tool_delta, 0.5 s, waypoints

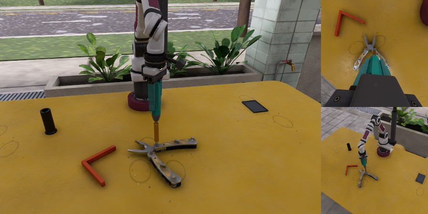R -19 352 661, -2 100 1, 48 0 88, 30. Camera 548, 0 48 88, 100 0 0

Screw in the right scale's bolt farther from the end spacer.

R500501510500500500470
